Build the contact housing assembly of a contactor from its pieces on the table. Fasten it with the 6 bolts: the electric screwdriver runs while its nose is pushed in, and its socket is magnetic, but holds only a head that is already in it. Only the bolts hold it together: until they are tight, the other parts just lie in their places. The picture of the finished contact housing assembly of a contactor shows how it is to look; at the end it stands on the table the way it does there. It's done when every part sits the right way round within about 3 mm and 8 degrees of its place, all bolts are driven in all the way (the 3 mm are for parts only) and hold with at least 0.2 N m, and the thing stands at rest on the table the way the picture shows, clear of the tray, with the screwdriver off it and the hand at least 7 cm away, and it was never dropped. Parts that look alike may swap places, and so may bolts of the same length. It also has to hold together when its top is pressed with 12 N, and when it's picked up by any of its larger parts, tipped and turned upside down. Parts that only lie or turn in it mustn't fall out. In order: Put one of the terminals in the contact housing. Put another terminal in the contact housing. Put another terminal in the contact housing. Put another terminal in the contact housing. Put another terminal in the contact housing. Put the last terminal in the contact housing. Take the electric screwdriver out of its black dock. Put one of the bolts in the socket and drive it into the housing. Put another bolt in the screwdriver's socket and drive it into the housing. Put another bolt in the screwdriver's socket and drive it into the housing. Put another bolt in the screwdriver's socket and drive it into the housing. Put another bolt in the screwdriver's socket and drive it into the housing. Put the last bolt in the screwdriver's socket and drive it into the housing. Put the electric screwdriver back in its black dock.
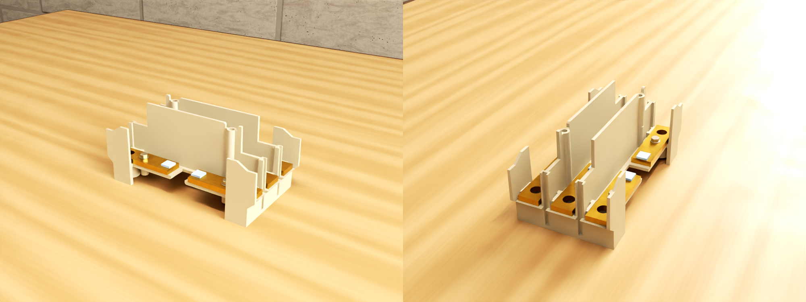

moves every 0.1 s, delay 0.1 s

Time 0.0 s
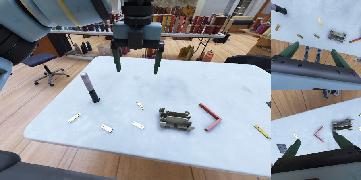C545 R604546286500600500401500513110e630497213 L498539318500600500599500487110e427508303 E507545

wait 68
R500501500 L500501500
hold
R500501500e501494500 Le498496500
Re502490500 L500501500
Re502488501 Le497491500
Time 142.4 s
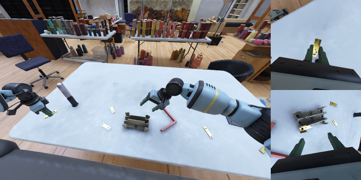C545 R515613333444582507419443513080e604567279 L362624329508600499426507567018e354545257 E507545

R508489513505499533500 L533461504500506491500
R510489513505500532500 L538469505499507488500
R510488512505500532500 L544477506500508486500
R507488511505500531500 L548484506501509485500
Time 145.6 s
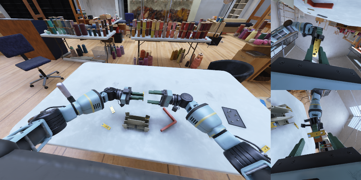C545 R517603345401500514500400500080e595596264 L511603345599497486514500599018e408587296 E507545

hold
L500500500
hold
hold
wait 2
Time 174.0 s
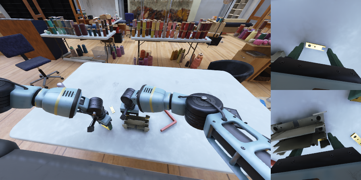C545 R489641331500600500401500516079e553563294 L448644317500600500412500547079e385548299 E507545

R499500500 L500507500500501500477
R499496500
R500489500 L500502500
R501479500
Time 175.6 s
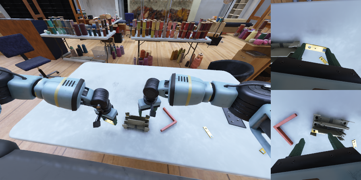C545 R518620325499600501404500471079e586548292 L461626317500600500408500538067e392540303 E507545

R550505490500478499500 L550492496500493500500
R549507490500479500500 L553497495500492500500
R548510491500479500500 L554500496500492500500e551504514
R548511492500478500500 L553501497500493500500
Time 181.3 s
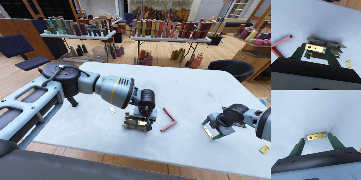C545 R613643308499600501516501401079e635550244 L509626312500600499401500516067e437545314 E507545

L500510502
L501510502
L501510501
L501512500
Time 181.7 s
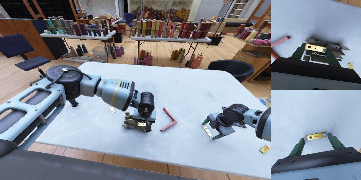C545 R613643308499600501516501401079e635550244 L509630312500600499401500516067e437548314 E507545

L500515499
L499515499
L499512500
L500509501
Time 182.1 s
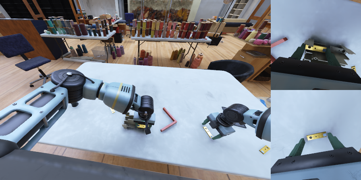C545 R613643308499600501516501401079e635550244 L509636312500600499401500516067e438551313 E507545

L501507501
L501504500
L500502498
L500502499
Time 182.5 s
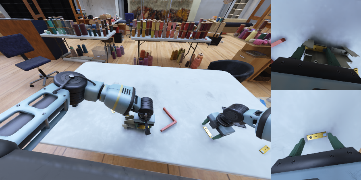C545 R613643308499600501516501401079e635550244 L509639313500600499401500516067e439553313 E507545

hold
L501499501
L500499500
hold
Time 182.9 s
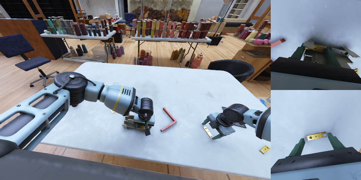C545 R613643308499600501516501401079e635550244 L509640312500600499401500516067e439553313 E507545

hold
hold
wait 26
L500502500
L500504500
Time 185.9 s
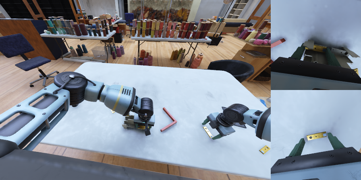C545 R613643308499600501516501401079e635550244 L509640312500600499401500516067e439553313 E507545

hold
L500502500
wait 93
R500501500 L500502500499500500514
R501504499 L501501500499499500509
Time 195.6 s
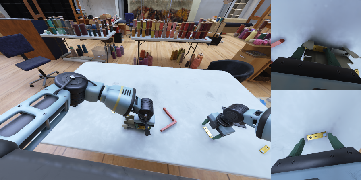C545 R613643308499600501516501401079e635550244 L509640312500600499401500516067e439554313 E507545

R501507498e499499503
R501508498499500500500 L501501500500500500500
R501507500499500500478 L501500500
L500495500
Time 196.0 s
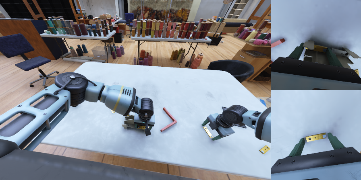C545 R613645307499600500516501401079e635549245 L510640312500600498401500516075e439554313 E507545

L499488500
L499478499
R500501499 L499471499
L500466499e496477502
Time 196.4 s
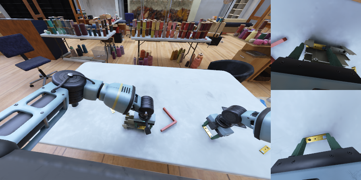C545 R613646307499600500516500401068e635550245 L509635312500600499401500516076e438551313 E507545

R500500499 L498465501500501500500
R500496499 L491471506500504500500
R497491499500502500500 L482481512500508500503
R488485501500507499500 L472490519500512500500
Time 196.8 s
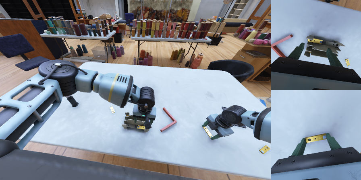C545 R613646307499600500516500401067e635550245 L508622313500600499401500517076e434542314 E507545

R476482502500512500500 L464498524500515500500
R463483505500519500500 L460505526500517500500
R455485505500524500500 L459507528500519500500
R451488505500527500500 L458507529500519500500
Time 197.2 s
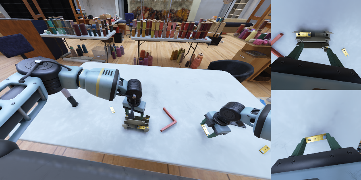C545 R603639308500600500497500400067e634548247 L493619323500600499408500539079e421540313 E507545

R450488506500528500500e487498526 L458507529500518500500e470499493
R450487507500529500500 L458507528500518500500
R449485508500529501500 L459507527501518500500
R449487507499528501500e479499530 L463513524501518500500
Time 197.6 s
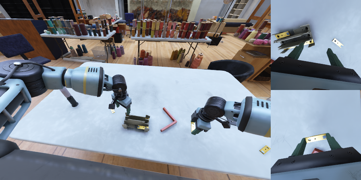C545 R582633310500600500457500410067e629547257 L475622335500600499422501563079e408541310 E507545

R449488507499528500500 L467522521500518500500
R450487509500529500500 L471530519500517500500
R450487508500529500500 L475533516501514500500
R449487506500528501500e469499529 L480529513501510500500
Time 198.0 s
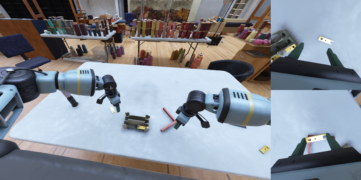C545 R563628313500600500427499431067e619548270 L462629344500600499439501579079e401546307 E507545

R448489505500528501500 L485523511500506500500
R448491506500528500500 L490517507
R449495507500528500500 L495511504
R449497507501527500500e459503523 L498504502
